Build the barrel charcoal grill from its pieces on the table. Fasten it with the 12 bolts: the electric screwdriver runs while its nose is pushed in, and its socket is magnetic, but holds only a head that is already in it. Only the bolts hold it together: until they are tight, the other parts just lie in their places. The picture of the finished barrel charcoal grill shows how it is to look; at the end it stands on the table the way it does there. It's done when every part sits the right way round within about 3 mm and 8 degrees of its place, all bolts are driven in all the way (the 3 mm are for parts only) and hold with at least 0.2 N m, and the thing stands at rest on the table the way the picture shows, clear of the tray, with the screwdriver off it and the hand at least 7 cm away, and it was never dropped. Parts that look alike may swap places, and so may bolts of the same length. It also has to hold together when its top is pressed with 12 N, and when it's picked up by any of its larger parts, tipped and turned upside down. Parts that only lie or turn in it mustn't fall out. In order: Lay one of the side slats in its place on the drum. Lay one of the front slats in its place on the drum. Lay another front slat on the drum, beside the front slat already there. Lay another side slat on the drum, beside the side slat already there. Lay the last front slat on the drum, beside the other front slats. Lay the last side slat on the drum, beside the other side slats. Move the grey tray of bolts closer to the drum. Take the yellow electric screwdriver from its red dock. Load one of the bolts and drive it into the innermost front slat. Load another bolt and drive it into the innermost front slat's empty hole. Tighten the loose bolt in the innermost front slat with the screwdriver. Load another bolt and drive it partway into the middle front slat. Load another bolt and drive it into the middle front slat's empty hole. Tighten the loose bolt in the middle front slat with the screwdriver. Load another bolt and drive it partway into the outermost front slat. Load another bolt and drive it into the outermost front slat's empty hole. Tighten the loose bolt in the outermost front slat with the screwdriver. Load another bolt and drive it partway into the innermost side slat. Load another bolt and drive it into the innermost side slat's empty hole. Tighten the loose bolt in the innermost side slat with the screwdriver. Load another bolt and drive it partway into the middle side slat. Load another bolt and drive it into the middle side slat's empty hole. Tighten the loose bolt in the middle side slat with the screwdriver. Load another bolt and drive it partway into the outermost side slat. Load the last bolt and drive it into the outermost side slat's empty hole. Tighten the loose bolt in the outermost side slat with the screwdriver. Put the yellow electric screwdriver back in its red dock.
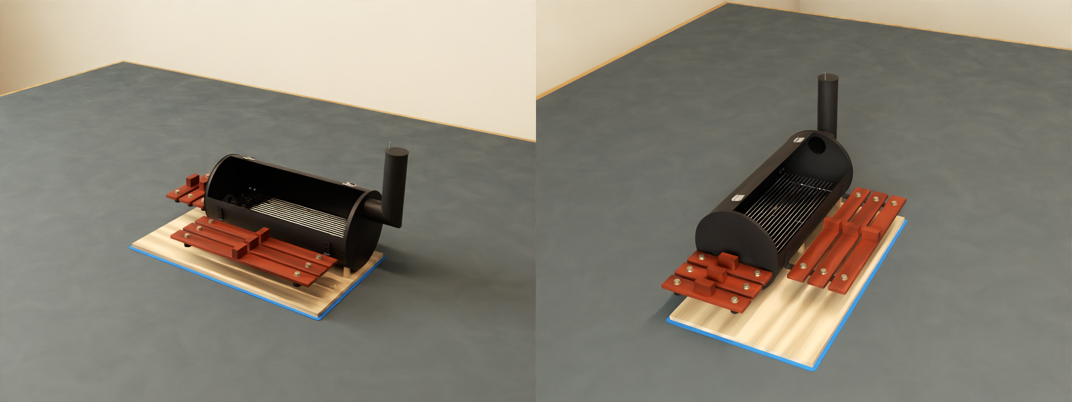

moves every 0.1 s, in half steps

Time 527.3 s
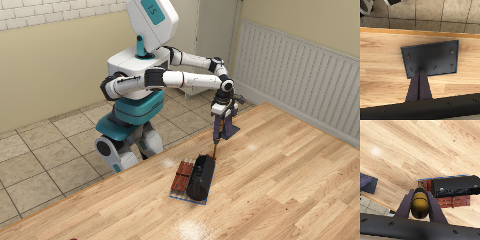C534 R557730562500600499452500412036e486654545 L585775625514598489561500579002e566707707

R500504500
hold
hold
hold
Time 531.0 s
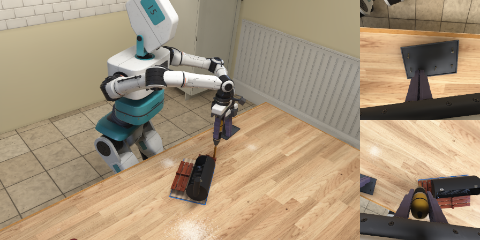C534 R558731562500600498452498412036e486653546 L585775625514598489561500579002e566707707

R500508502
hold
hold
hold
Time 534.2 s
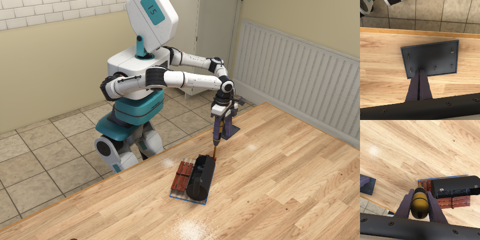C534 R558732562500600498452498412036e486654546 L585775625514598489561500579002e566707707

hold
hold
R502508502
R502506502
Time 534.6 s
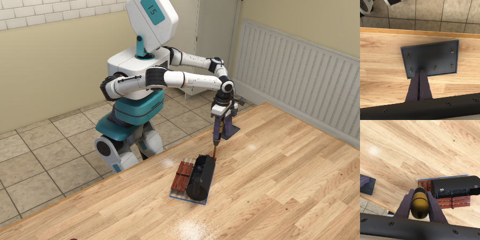C534 R558732562499600497452498412036e487654546 L585775625514598489561500579002e566707707

hold
hold
hold
hold
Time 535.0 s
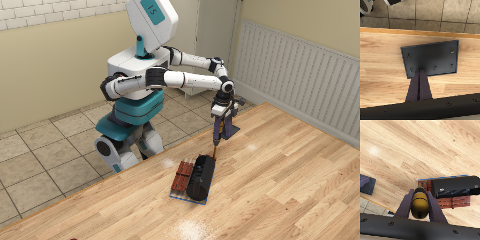C534 R558732562499600498452498412036e487654546 L585775625514598489561500579002e566707707

R500508502
hold
R502506500
hold
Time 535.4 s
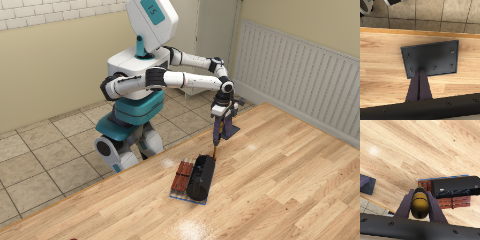C534 R558732562500600498452498412036e486654545 L585775625514598489561500579002e566707707

hold
hold
R500508502
hold
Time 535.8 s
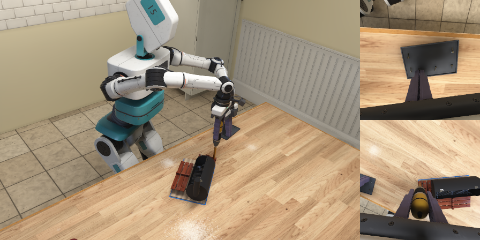C534 R557732562500600498453498412036e486654545 L585775625514598489561500579002e566707707

R502506504
R502506504
hold
R502502502
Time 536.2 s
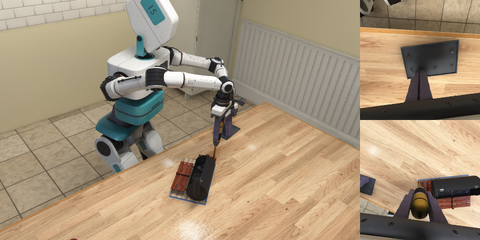C534 R558732562500600498452498412036e487654546 L585775625514598489561500579002e566707707

R502496502
hold
R502500502
hold
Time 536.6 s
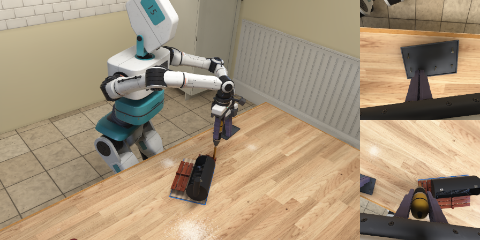C534 R558732562499600498452498412036e486654546 L585775625514598489561500579002e566707707

hold
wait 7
R500490504
R500474504
R493446507
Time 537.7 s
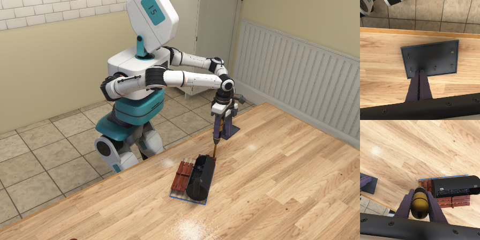C534 R557728563500600499452499412036e486653546 L585775625513598489561501579002e566707707

R479424509
R457438511
R433478514e447464478
R435516514
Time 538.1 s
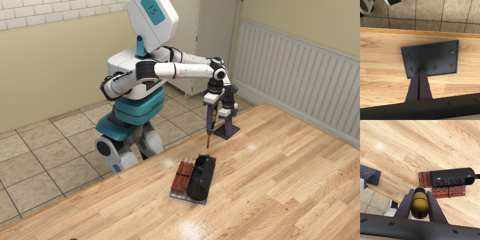C534 R546720566501600499452499412036e477646543 L585775625513598489561501579002e566707707

R459540507
R482546502
R494538501
R498522502
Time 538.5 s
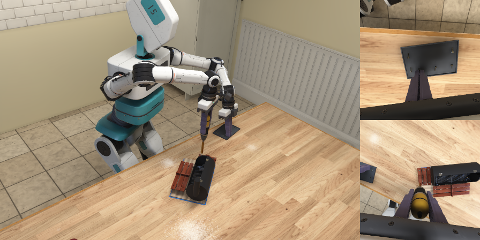C534 R543728566500600499452499412036e475647540 L585775625513598489561500579002e566707707

hold
hold
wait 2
R500498498
R500498496
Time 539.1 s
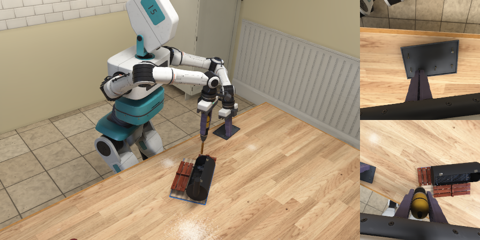C534 R542729566500600499452499412036e475647539 L585775625513598489561500579002e566707707

R497498494
hold
hold
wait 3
R500500500
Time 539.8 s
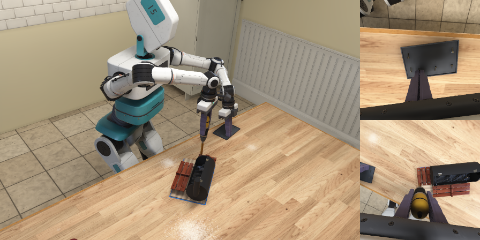C534 R542729566500600499452499412036e474647539 L585775625513598489561500579002e566707707

R500506500
R500510500
R500508500
R500506500
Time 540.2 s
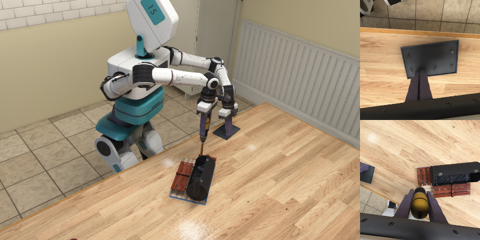C534 R542730566500600499452499412036e474647539 L585775625514598489561500579002e566707707

R500508500
R500508500
R500508500
hold
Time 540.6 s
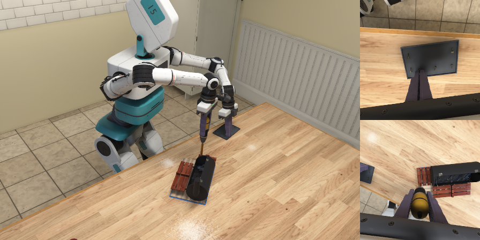C534 R542731566500600499452499412036e475648539 L585775625514598489561500579002e566707707

hold
hold
R500504502
hold
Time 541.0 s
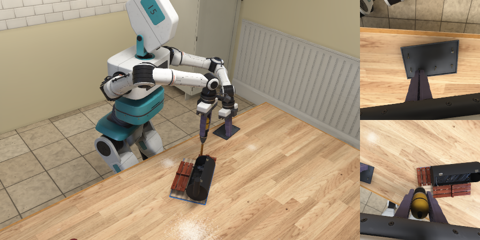C534 R542731566500600499452499412036e475648539 L585775625514598489561500579002e566707707

R498504500
R498502500
R500500500
R500498500
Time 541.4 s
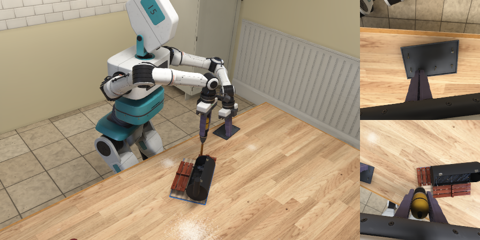C534 R542731566500600499452499412036e474648539 L585775625514598489561500579002e566707707

hold
hold
hold
hold
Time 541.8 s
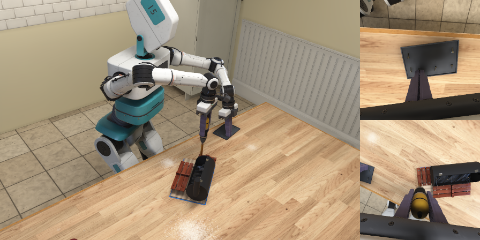C534 R542731566500600499452499412036e474648539 L585775625514598489561500579002e566707707

hold
R500500502
R500502504
R500506504
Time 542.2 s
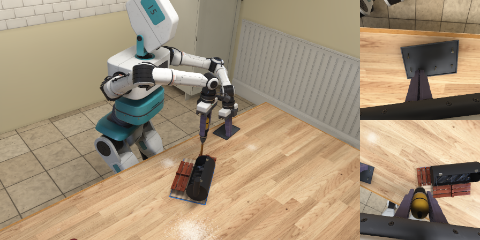C534 R542731566500600498452499412036e475647539 L585775625514598489561500579002e566707707

R500510502
R500510500
hold
R500508500
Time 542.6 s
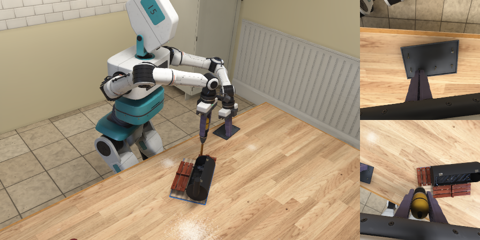C534 R542731566500600498452499412036e475648539 L585775625514598489561500579002e566707707

hold
R500508500
hold
R502508500
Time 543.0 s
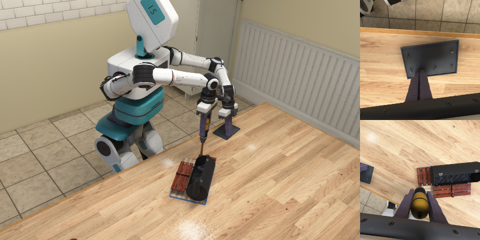C534 R542732566500600498452499412036e475648539 L585775625514598489561500579002e566707707

hold
hold
R500508502
hold
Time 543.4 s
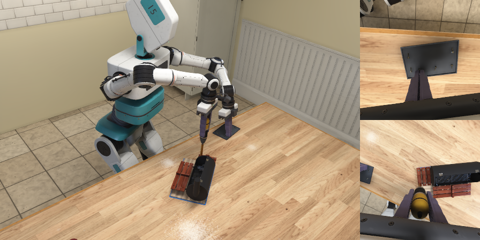C534 R542732566500600499452499412036e475648539 L585775625514598489561500579002e566707707

hold
hold
hold
hold
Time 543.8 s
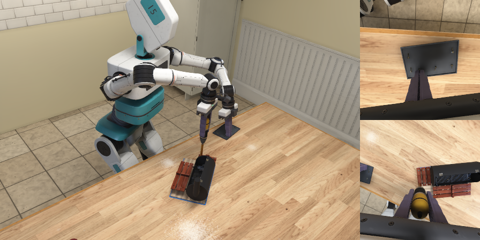C534 R542732566500600498452498412036e475648539 L585775625514598489561500579002e566707707

hold
hold
hold
R502508502
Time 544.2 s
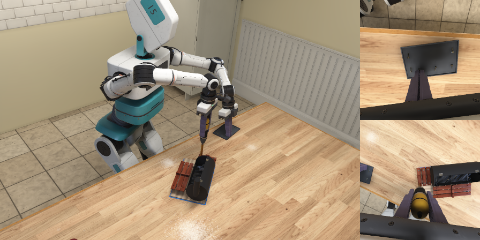C534 R542732566500600498452498412036e475648539 L585775625514598489561500579002e566707707

hold
R500508502
hold
R500508502
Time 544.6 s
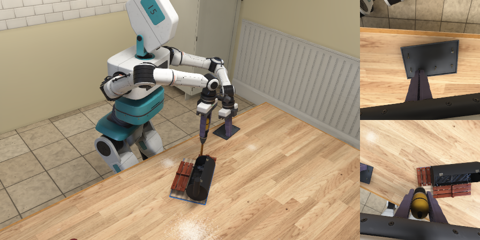C534 R542732566500600498452498412036e475648539 L585775625514598489561500579002e566707707

hold
hold
hold
hold
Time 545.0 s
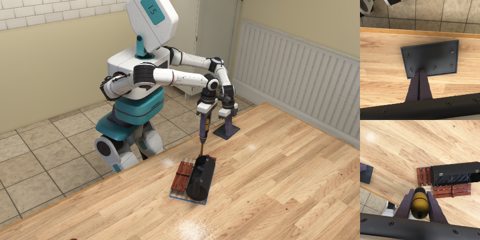C534 R542732566500600498452498412036e475648539 L585775625514598489561500579002e566707707

R502508500
hold
hold
R502502502
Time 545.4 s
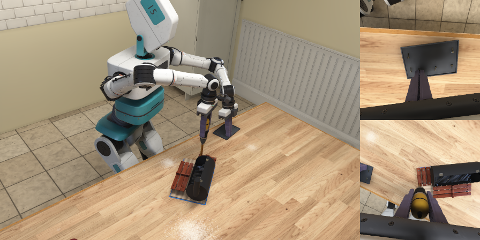C534 R542732566500600498452498412036e475648539 L585775625514598489561500579002e566707707

R502496502
R502496502
hold
R502498502
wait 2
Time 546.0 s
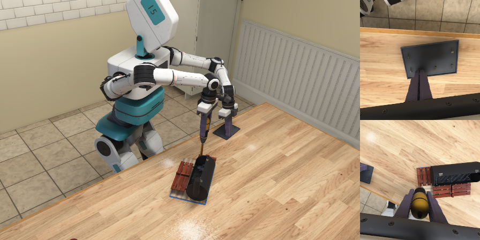C534 R542732566499600498452498412036e475648539 L585775625513598489561500579002e566707707

hold
hold
hold
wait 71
L500500500
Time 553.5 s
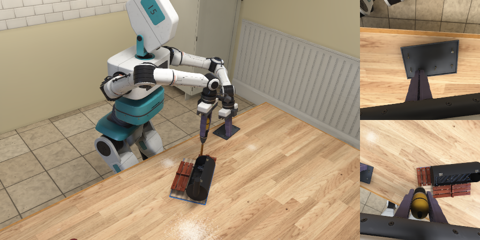C534 R542732566499600498452498412036e476648539 L585775625514598489561500579002e566707707

L498484500500498502500
L494468501502494502500
R500498502 L487466495504484503500
L481474490505472507500
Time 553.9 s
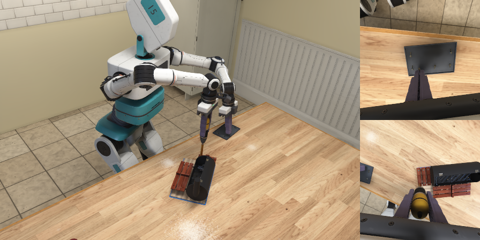C534 R542732566499600498452498412036e476648539 L583770625512599491556500583002e567705705

L478480488505468511500
L476482489506468513500
L476486489506468513500
L476488489506468513500
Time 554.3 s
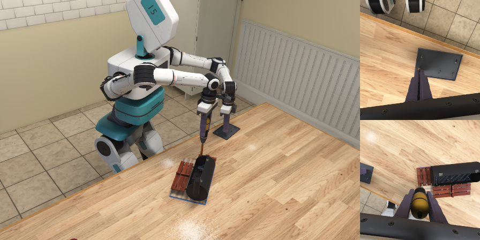C534 R542732566499600498452498412036e475648539 L579767622505600497537501593002e568704698

L476488489504470516500
L478488486504470516500
L478486486502468516500
L476484489502470516500
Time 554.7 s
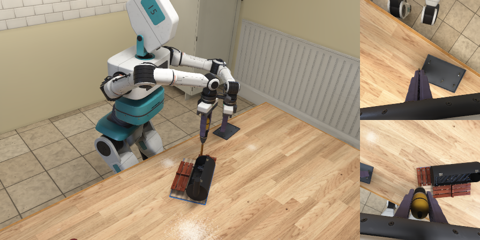C534 R542732566499600498452498412036e475648539 L573763619493600500510500600002e568704693

L476486489500470518500
L478486486498470518500
L478486486498470518500
R500496502 L476486487498470518500
